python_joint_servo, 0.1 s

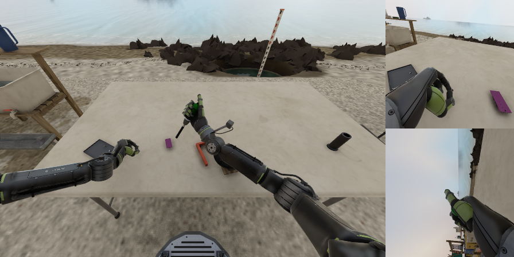R joints 41 19 -60 84 72 25 96, 585 38 256, 17 74 65, 98 -5 -21, 0, tips 65 95 80, 22 45 80, 5 36 70, -11 33 67, -29 47 75. L joints 65 67 -103 115 -5 -48 150, 508 271 41, 47 -47 -75, -77 -63 -9, 0, tips 18 -41 106, 19 -53 107, 6 -45 63, -11 -43 56, -22 -42 51. Torso joints 373. Base. Head 0 45. Camera 104 2 584, 71 0 -71, 0 -100 0
right.servo_j([0.713, 0.339, -1.039, 1.458, 1.259, 0.434, 1.676])
right.gripper.move(0.000)
right.move_thumb(0.065, 0.095, 0.080)
right.move_index(0.022, 0.045, 0.080)
right.move_middle(0.005, 0.036, 0.070)
right.move_ring(-0.011, 0.033, 0.067)
right.move_little(-0.029, 0.047, 0.075)
left.servo_j([1.143, 1.177, -1.793, 2.012, -0.087, -0.838, 2.612])
left.gripper.move(0.000)
left.move_thumb(0.018, -0.041, 0.106)
left.move_index(0.019, -0.053, 0.107)
left.move_middle(0.006, -0.045, 0.063)
left.move_ring(-0.011, -0.043, 0.056)
left.move_little(-0.022, -0.042, 0.051)
torso.move(0.373)
base.move(0.000, 0.000, 0.000)
head.move(0.001, 0.786)

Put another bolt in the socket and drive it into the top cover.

right.servo_j([0.751, 0.256, -1.095, 1.341, 1.229, 0.486, 1.789])
right.move_thumb(0.064, 0.096, 0.080)
right.move_index(0.022, 0.045, 0.079)
right.move_middle(0.005, 0.036, 0.069)
right.move_ring(-0.011, 0.034, 0.067)
right.move_little(-0.029, 0.048, 0.076)
left.servo_j([1.054, 1.074, -1.749, 2.038, -0.234, -0.970, 2.756])
left.move_thumb(0.018, -0.046, 0.103)
left.move_index(0.020, -0.049, 0.104)
left.move_middle(0.006, -0.045, 0.064)
